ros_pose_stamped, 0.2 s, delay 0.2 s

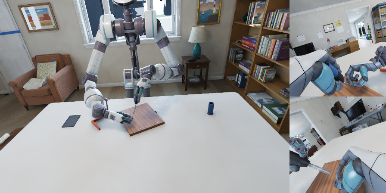R 602 9 57, -45 78 -43, 87 50 0, 0, tips 24 49 132, 28 65 135, 9 55 84. L 546 61 178, 35 -32 -88, -92 3 -38, 21, tips 21 -37 153, 33 -81 155, 9 -76 154. Base. Camera 1546 199 760, -87 -7 -49, -4 100 -9
right_pose: {position: {x: 0.6023, y: 0.0093, z: 0.0570}, orientation: {x: -0.424, y: -0.732, z: -0.267, w: 0.462}}
right_gripper: {position: 0.0000}
right_thumb: {thumb_x: 0.0241, thumb_y: 0.0493, thumb_z: 0.1324}
right_index: {index_x: 0.0278, index_y: 0.0651, index_z: 0.1353}
right_middle: {middle_x: 0.0090, middle_y: 0.0547, middle_z: 0.0845}
left_pose: {position: {x: 0.5461, y: 0.0606, z: 0.1775}, orientation: {x: -0.653, y: 0.717, z: -0.243, w: 0.025}}
left_gripper: {position: 0.0206}
left_thumb: {thumb_x: 0.0212, thumb_y: -0.0372, thumb_z: 0.1531}
left_index: {index_x: 0.0334, index_y: -0.0806, index_z: 0.1545}
left_middle: {middle_x: 0.0091, middle_y: -0.0759, middle_z: 0.1537}
base: {forward: 0.0000, left: 0.0000, turn_left: 0.000}

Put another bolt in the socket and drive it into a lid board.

right_pose: {position: {x: 0.5915, y: 0.0191, z: 0.0600}, orientation: {x: -0.427, y: -0.721, z: -0.265, w: 0.477}}
right_thumb: {thumb_x: 0.0250, thumb_y: 0.0520, thumb_z: 0.1314}
right_index: {index_x: 0.0278, index_y: 0.0640, index_z: 0.1352}
right_middle: {middle_x: 0.0090, middle_y: 0.0541, middle_z: 0.0847}
left_pose: {position: {x: 0.5458, y: 0.0607, z: 0.1783}, orientation: {x: -0.653, y: 0.717, z: -0.243, w: 0.025}}
left_gripper: {position: 0.0057}
left_thumb: {thumb_x: 0.0273, thumb_y: -0.0692, thumb_z: 0.1411}
left_index: {index_x: 0.0300, index_y: -0.0570, index_z: 0.1467}
left_middle: {middle_x: 0.0093, middle_y: -0.0680, middle_z: 0.1507}
